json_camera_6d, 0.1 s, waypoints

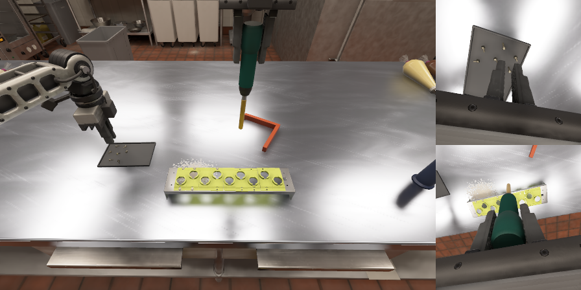R 57 -163 349, -1 69 72, 100 1 0, 34. L -315 -23 562, 0 71 71, -11 -70 70, 11. Base. Head 0 45. Camera 438, 0 -71 -71
{"right": {"position": [0.057, -0.163, 0.349], "rotation": [0.003, -0.722, 0.692, 1.000, 0.007, 0.002], "gripper": 0.034}, "left": {"position": [-0.315, -0.023, 0.562], "rotation": [-0.993, 0.078, -0.083, -0.114, -0.702, 0.703], "gripper": 0.011}, "base": [0.000, 0.000, 0.000], "head": [0.001, 0.784]}

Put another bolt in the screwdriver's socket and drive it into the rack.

{"right": {"position": [0.056, -0.162, 0.348], "rotation": [0.008, -0.712, 0.702, 1.000, 0.007, -0.005], "gripper": 0.025}, "left": {"position": [-0.319, -0.022, 0.569], "rotation": [-0.734, 0.478, -0.482, -0.679, -0.519, 0.520], "gripper": 0.011}, "base": [0.001, 0.000, 0.000], "head": [-0.002, 0.771]}
